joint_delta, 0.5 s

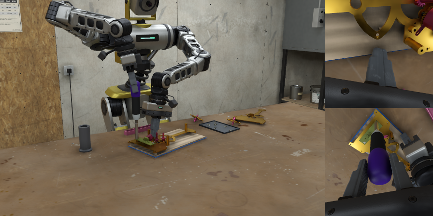R joints 121 47 -126 90 -63 69 143, 501 -241 219, 9 18 -98, -94 34 -2, 34. L joints 71 -9 -93 58 -105 69 69, 455 -145 20, 6 -20 -98, -1 -98 20, 0. Torso joints 374. Base. Camera 1568 -702 450, -85 46 -25, 47 88 -1

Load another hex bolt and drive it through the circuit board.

R495510502493505499487490 L497496499491500496495500 B500500500
